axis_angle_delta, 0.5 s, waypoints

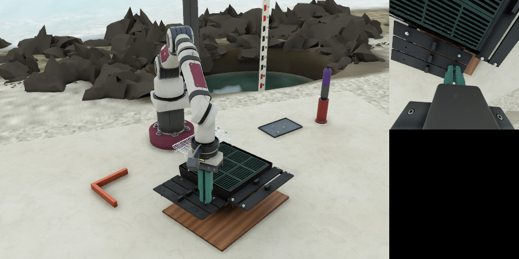R 513 -34 103, 0 0 -100, 69 72 0, 5. Camera 1349 -300 773, -85 24 -47, 29 96 -3

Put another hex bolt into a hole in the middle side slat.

position: 0.0 0.0 -0.4; rotation: -0.02 -0.04 1.00 2.5; gripper: 0.0
